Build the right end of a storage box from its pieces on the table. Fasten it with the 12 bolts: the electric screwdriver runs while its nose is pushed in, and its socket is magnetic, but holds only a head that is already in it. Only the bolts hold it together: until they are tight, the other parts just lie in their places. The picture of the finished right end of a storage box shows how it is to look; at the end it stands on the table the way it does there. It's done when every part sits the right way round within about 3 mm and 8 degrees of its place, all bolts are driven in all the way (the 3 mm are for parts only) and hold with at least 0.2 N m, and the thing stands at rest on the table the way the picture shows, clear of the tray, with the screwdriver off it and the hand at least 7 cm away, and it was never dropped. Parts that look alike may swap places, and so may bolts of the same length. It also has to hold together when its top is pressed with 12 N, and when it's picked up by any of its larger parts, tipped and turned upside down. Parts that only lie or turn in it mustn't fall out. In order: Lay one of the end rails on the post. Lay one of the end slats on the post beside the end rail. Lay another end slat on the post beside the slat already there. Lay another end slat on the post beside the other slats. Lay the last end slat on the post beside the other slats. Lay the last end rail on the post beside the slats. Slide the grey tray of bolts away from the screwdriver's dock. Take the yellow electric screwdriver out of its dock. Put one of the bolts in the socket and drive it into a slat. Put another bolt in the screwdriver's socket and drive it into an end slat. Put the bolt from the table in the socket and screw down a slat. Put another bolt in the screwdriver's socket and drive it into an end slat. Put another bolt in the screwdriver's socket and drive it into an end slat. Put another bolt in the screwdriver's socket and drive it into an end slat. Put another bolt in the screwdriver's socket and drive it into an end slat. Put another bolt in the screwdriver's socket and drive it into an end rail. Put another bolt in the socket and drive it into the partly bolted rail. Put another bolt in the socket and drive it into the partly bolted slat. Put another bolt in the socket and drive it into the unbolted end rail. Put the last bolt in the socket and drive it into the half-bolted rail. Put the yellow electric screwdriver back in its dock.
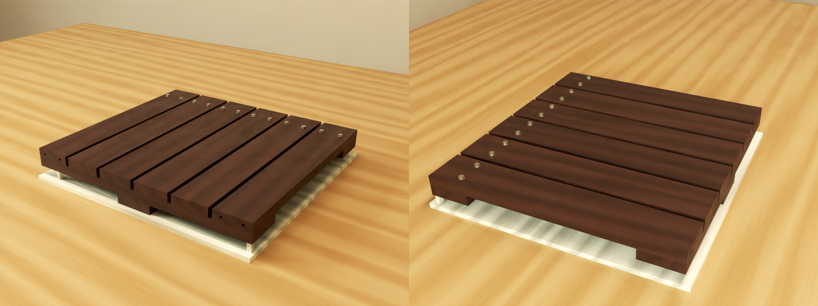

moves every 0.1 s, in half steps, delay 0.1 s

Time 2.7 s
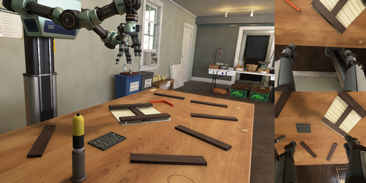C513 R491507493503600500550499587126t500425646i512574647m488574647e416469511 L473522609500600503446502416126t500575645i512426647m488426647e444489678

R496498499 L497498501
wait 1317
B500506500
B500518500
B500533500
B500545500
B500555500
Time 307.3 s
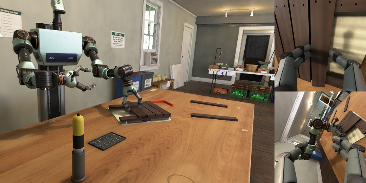C513 R439541507570506571534585459066t500458645i512541646m488541647e348547528 L495588548528596509411529466046t500532645i512468646m488468646e435543605

L498498503t500502500
hold
Lm500499500
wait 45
L501498503
L502498504
L502498504
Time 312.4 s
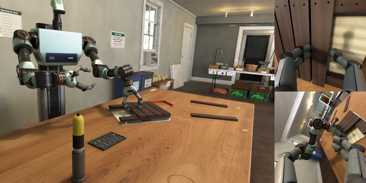C513 R439541507570506571534585459066t500458645i512541646m488541647e348547528 L495588548528596509411529466049t500534645i512467646m488467646e435543605

L502498504
L502498504
hold
L501498503
hold
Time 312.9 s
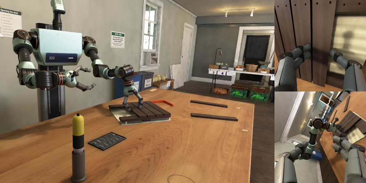C513 R439541507570506571534585459066t500458645i512541646m488541647e348547528 L496588549528596509411529466050t500534645i512467646m488467646e436543605

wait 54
L497496501
L494494501
L494484501
L496474502
L497464501
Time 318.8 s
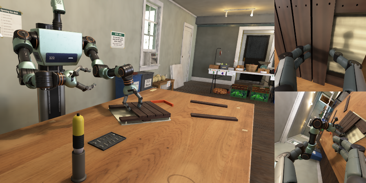C513 R439541507570506571534585459066t500458645i512541646m488541647e348547528 L496586548528596509411529466050t500534645i512467646m488467646e436542605

L497460501
L497460501
L497466501
L499478502
L499490502
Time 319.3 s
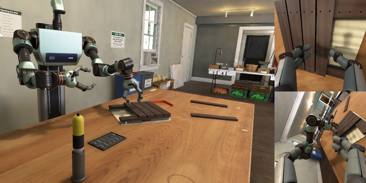C513 R439541507570506571534585459066t500458645i512541646m488541647e348547528 L495577548528596508411529466050t500534645i512467646m488467646e436540604

hold
L498498503
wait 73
B502502500
B508506500
B516512500
B524518500
